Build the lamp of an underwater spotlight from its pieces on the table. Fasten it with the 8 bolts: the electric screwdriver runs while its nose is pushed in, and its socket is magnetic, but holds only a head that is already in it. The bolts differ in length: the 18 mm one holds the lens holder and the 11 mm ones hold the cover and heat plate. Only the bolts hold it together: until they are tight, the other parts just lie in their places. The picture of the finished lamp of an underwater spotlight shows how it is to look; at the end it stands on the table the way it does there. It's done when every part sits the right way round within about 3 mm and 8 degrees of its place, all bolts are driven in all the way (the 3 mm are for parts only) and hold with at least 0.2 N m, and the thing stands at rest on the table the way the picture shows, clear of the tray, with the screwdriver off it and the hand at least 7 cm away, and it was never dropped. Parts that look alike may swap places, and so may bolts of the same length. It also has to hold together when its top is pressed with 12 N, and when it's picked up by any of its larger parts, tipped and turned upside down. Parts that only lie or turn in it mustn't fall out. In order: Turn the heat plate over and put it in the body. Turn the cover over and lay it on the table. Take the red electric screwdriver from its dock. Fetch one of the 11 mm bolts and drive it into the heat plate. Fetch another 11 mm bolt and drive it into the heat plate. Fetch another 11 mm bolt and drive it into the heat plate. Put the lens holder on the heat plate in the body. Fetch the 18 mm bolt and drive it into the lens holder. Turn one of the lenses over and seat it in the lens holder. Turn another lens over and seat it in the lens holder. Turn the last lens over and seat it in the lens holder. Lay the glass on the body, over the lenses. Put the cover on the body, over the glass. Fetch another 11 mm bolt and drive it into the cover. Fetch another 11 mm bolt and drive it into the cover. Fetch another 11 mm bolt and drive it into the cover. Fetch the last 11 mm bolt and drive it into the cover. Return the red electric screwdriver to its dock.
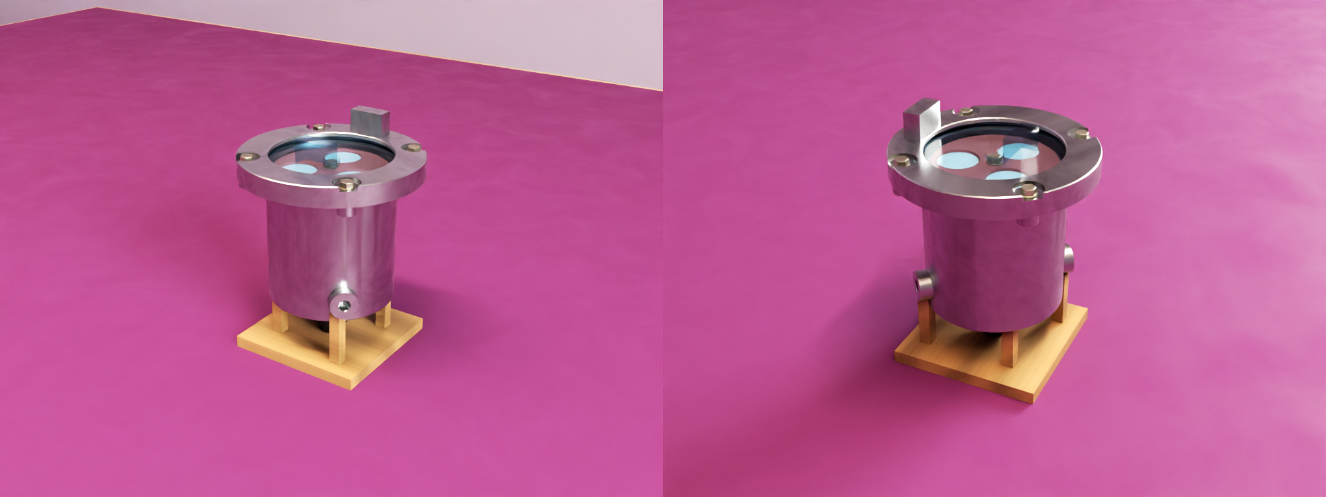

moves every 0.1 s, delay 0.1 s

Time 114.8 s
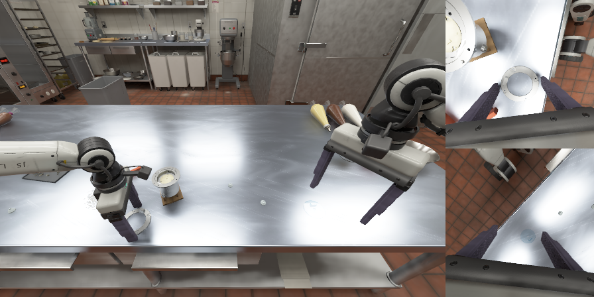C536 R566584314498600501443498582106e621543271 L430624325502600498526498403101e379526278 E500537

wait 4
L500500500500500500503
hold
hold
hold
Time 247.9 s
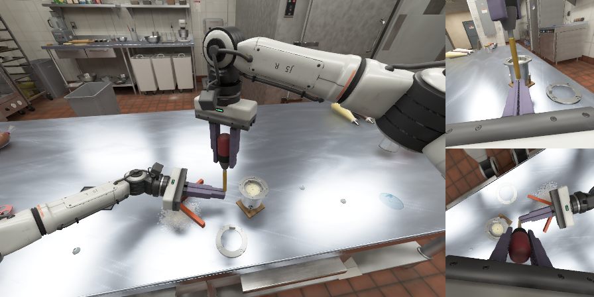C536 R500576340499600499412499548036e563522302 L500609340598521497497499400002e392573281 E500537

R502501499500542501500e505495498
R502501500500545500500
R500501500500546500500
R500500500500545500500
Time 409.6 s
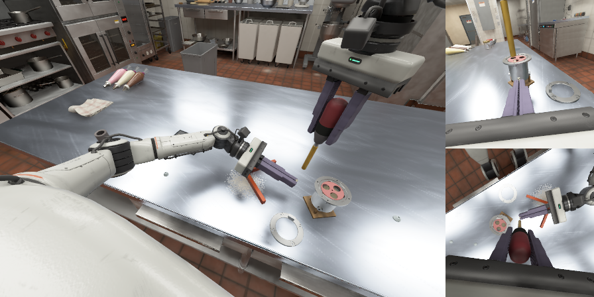C544 R554561326498600501448498585036e585505259 L553608326582525449447498415002e430577325 E530545

hold
hold
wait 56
R500503500
R500509500
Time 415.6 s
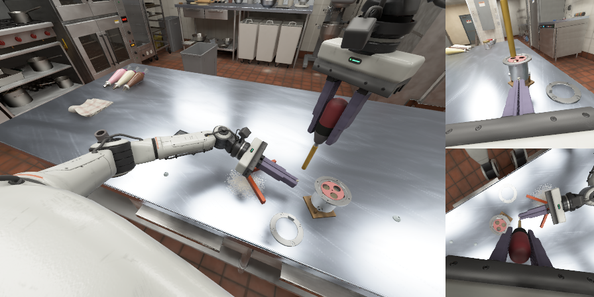C544 R554561326498600501448498585036e585505259 L553608326582525449447498415002e431577325 E530545

R501518499
R501525499
R501523499
R499517499
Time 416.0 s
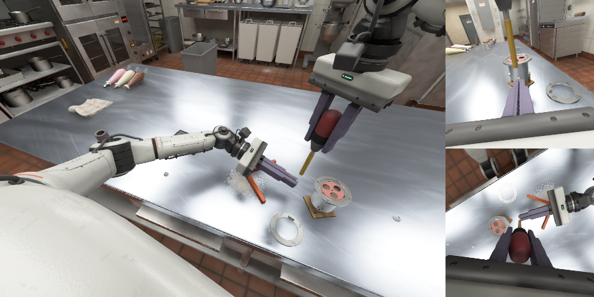C544 R554569326498600501448498585036e587508259 L553608326582525449447498415002e431577325 E530545

R499509500
R500505500
R500502500
R499501499
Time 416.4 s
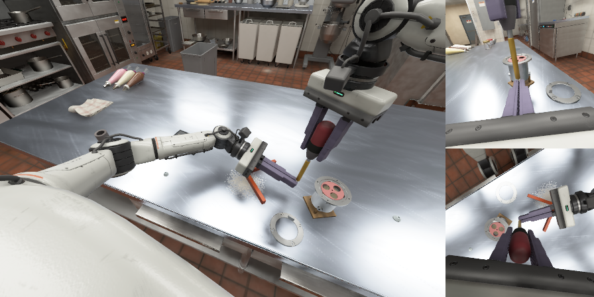C544 R554575325498600501448498585036e588511259 L553608326582525449447498415002e431577325 E530545

R499501499 L500498500
hold
hold
hold
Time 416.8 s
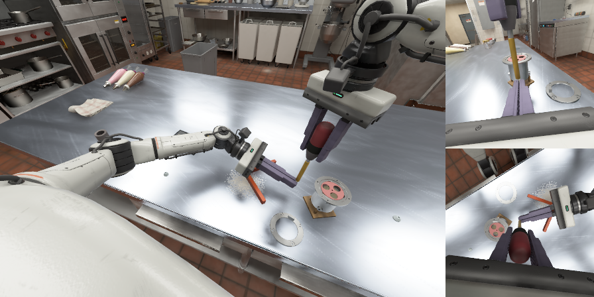C544 R554575325498600501448498585036e589511259 L553609326582526449447498415002e431577325 E530545

R500501500
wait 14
R499501498
R499502497
R499502497
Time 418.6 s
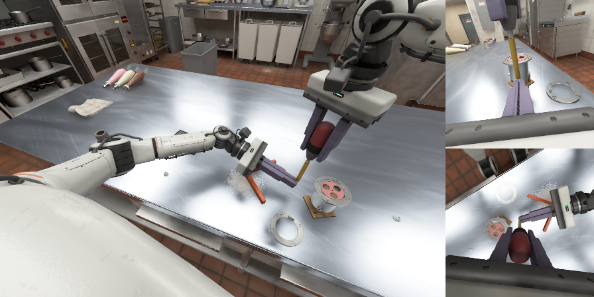C544 R554575325498600501448498585036e589511259 L553609326582526449447498415002e431577325 E530545

R499501498499506500500
R500501501499523500500
R501501502499539500500
R500501501500545500500
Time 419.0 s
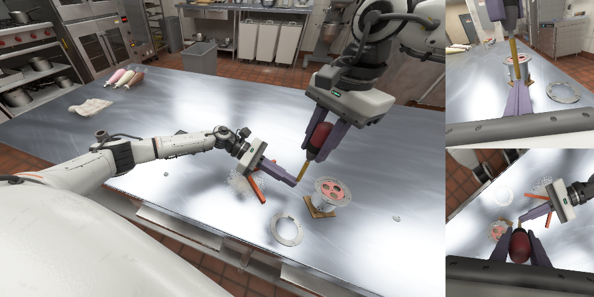C544 R554575325499600501470499595036e588510259 L554608326582526449447498415000e431577325 E530545

R499500500500545500500e498492498
R499499500500545501500
R500499501501545500500 L500501499
R500499500500484500500 L500500500
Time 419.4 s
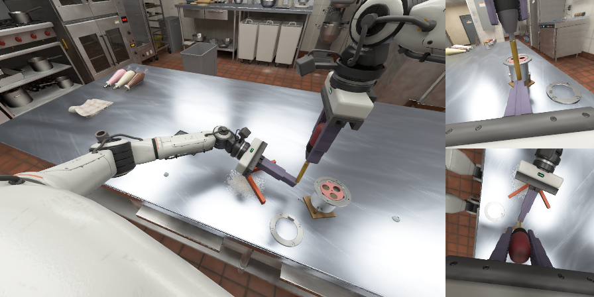C544 R553576324499600501538499592036e587508259 L553609326582525449448498415000e431577325 E530545

hold
R500499499500485500500
hold
R500499500
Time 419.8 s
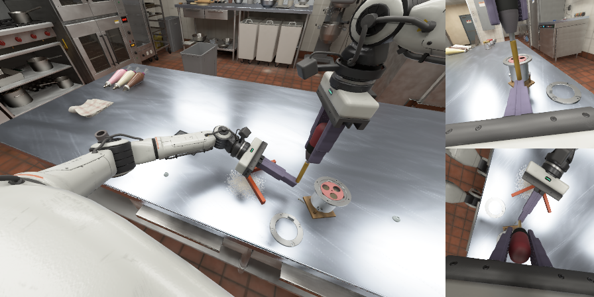C544 R553576324499600501516499599036e588509259 L553608326582525449447498415000e431577325 E530545

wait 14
L500500500500500500540
L500500500500500500540
L500500499500500500540
L500500499500500500540
L500500500500500500540
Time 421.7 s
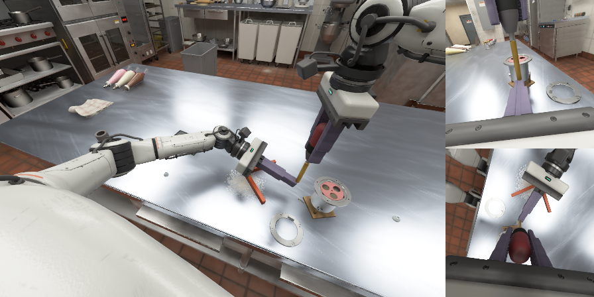C544 R553576324499600501516499599036e588509259 L553608326582525449447498415000e431577325 E530545

L500500500500500500540
L500500500500500500540
L500500500500500500525
hold
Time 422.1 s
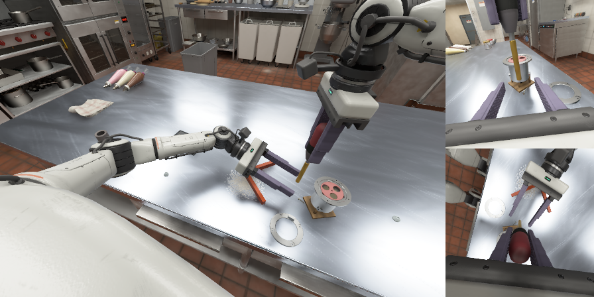C544 R553576324499600501516499599036e588509259 L553609326582525449447498415080e431577325 E530545

hold
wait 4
R500496500
R500490500
R499481499
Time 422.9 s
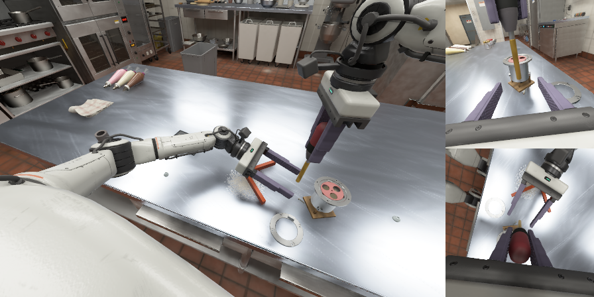C544 R554575324499600501516499599036e587509259 L553609326582525449447498415086e431577325 E530545

R499474499
R503475498 L503499498
R510483495 L509499494499500499500
R518492490 L517499490499500497500
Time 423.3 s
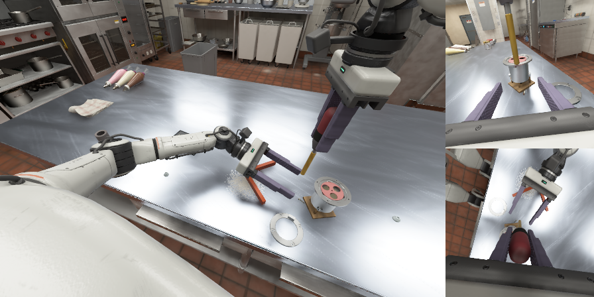C544 R555565324499600501516499599036e586505258 L555608325582525449447498415086e431577325 E530545

R524496486 L522499488499500497500
R527498484e520497481 L524499487498500497500
R528499484 L525500486498500496500
R524499486 L525501486
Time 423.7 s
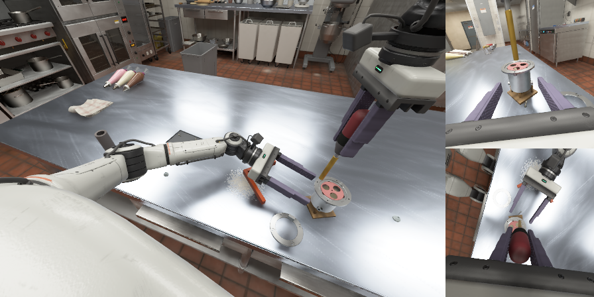C544 R565564317499600502516498599036e594504251 L564608320583520448447498415086e438580324 E530545

R519501489500500500500 L524501486499499498500
R512502493 L521502487
R505503497 L517504489
R501502499 L512503493
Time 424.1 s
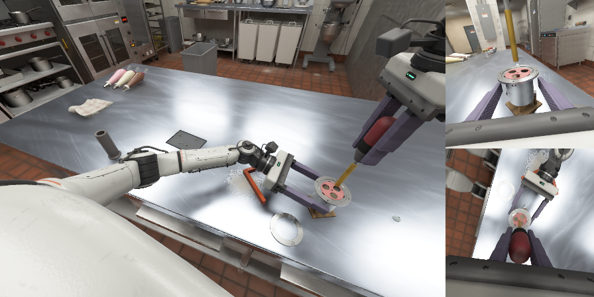C544 R572564313499600502516498599036e600504245 L574608314584516448447499415086e446584321 E530545

L505501497
hold
hold
L499500500500500500460
L500500500500500500460
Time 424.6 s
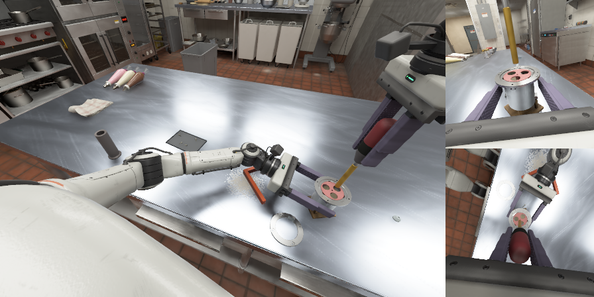C544 R572565313499600502516498599036e600505245 L576609312584517448448499415086e449584320 E530545

L500500500500500500460
hold
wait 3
L500500500500500500460
L500500500500500500490
